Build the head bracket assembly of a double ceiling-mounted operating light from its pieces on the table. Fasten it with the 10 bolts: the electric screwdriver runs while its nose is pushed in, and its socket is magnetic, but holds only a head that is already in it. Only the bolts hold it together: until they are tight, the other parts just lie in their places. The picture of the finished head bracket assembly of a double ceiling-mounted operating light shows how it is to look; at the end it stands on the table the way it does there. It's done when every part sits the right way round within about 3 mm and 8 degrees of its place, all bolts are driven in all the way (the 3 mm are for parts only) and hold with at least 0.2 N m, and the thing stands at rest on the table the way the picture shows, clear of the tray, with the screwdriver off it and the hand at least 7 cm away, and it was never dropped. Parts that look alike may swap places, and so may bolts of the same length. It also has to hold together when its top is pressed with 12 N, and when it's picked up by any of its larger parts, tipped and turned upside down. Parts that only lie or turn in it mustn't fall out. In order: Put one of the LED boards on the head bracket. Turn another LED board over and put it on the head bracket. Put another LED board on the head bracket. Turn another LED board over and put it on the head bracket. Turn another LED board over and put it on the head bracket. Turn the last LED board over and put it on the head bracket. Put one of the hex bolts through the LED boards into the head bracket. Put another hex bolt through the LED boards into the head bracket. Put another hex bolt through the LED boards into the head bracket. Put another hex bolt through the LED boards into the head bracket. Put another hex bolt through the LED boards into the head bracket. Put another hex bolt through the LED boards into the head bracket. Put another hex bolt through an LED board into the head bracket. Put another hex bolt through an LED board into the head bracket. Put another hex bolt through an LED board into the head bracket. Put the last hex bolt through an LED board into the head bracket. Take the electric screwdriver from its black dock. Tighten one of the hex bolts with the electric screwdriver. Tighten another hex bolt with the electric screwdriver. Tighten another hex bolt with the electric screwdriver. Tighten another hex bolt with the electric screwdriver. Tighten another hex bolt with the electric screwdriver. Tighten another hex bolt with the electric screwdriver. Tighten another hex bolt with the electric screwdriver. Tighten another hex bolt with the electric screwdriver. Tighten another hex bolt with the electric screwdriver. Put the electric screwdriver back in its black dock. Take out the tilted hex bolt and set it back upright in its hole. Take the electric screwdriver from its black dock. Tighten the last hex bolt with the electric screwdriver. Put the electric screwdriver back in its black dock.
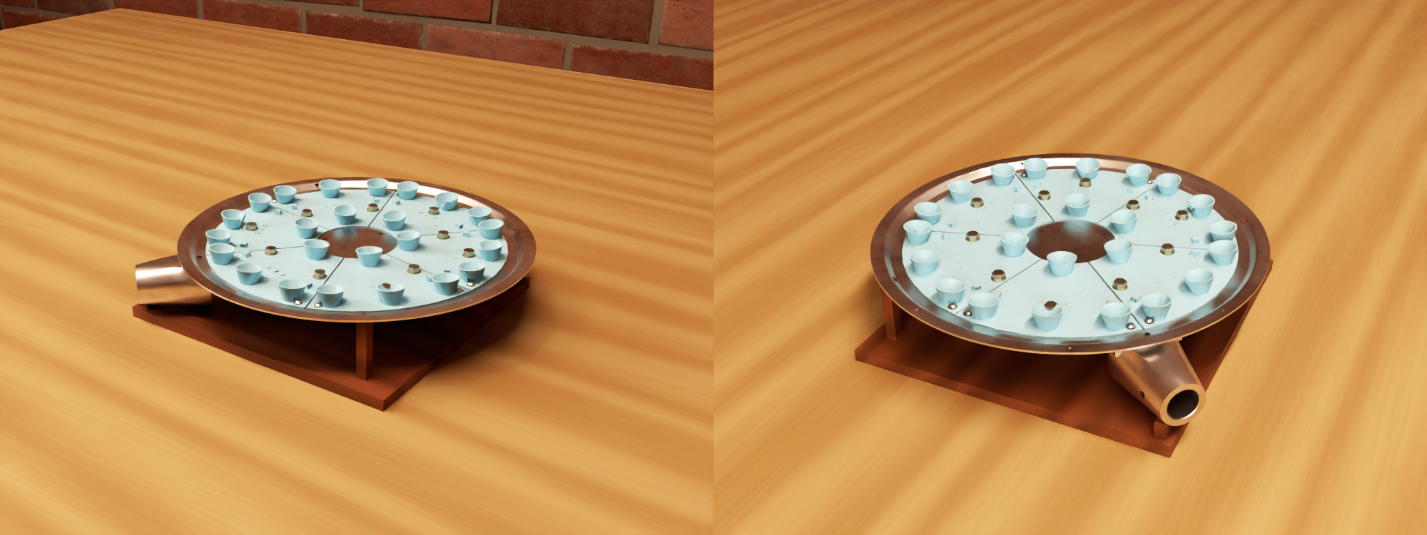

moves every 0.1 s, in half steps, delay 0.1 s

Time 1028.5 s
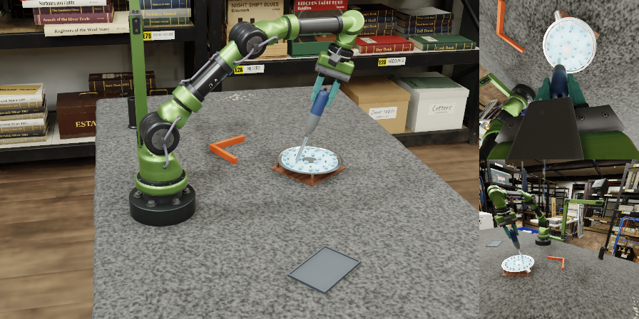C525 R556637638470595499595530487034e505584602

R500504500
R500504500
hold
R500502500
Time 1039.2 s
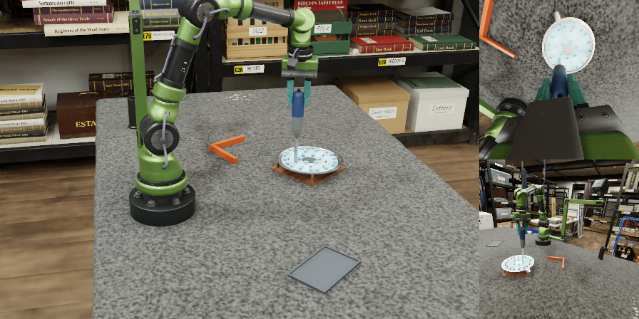C525 R541637635502600504599499487034e476564592

hold
hold
hold
hold
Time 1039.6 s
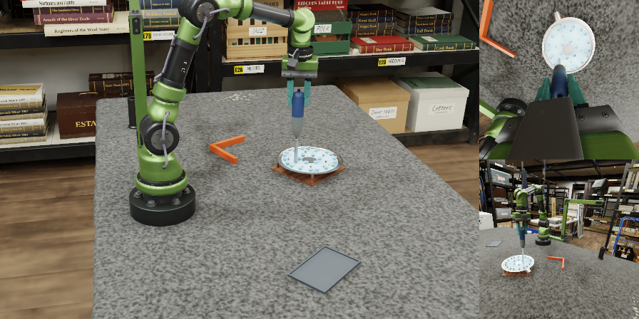C525 R541637635502600504599499487034e476564592

hold
hold
hold
hold
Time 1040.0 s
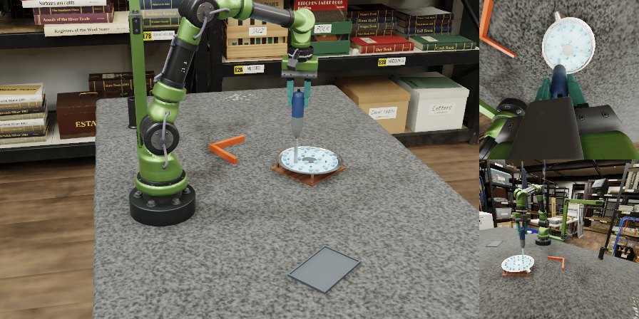C525 R541637635502600504599499487034e476564592

hold
hold
hold
hold
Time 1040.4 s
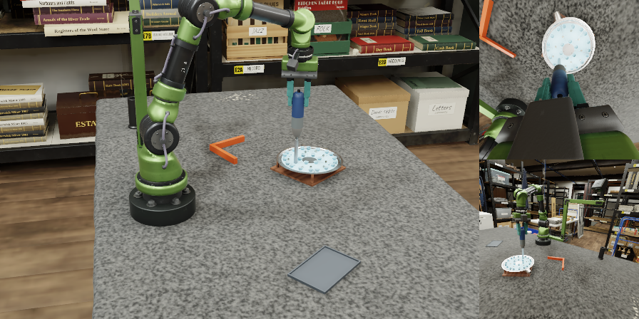C525 R541638635502600504599499487034e476564592

hold
hold
hold
R500508500
R500504500
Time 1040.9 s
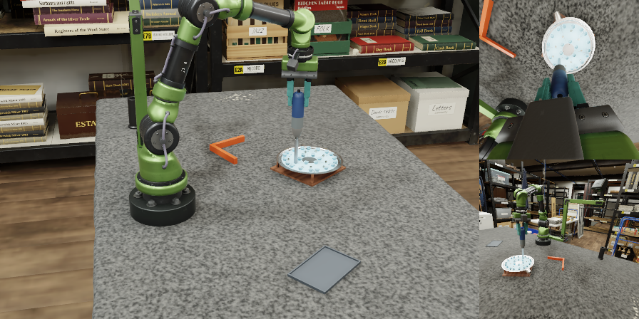C525 R541638635502600504599499487034e476564592

R499502498
R497500499
R499500498
hold
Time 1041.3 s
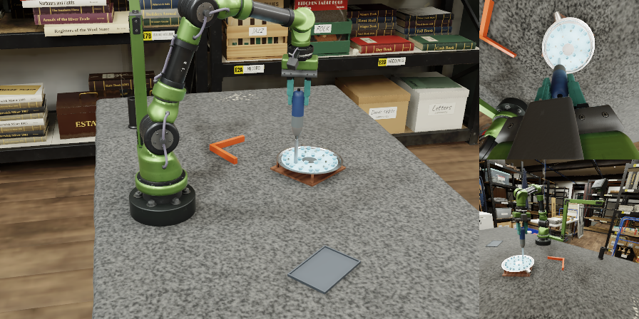C525 R541637635502600504599499487034e476564592

hold
hold
hold
hold
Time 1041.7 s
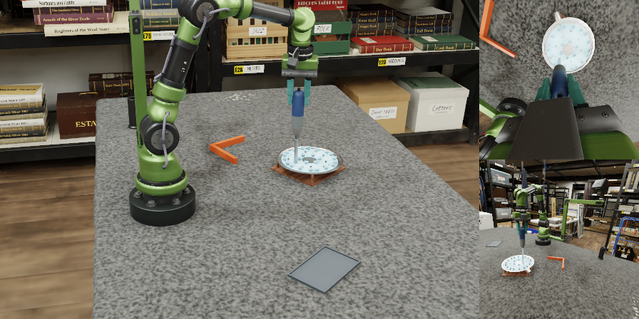C525 R541637635502600504599499487034e476564592

hold
hold
hold
hold
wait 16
